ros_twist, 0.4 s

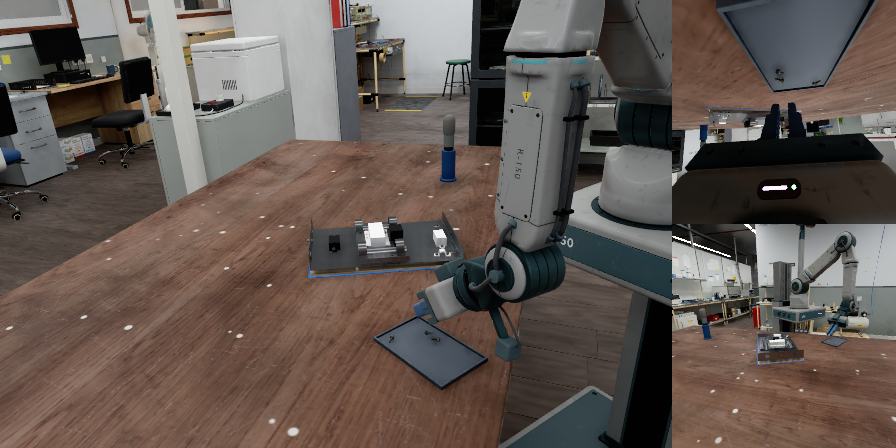R 422 -119 54, 0 -77 -64, 100 -1 1, 11. Base. Camera 864 394 497, -45 -80 -40, -85 52 -7

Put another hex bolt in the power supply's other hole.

twist: {linear: {x: -0.004, y: 0.038, z: -0.001}, angular: {x: -0.17, y: -0.07, z: 0.69}}
gripper: {position: 0.011}
cmd_vel: {linear: {x: 0.000, y: 0.000}, angular: {z: 0.000}}
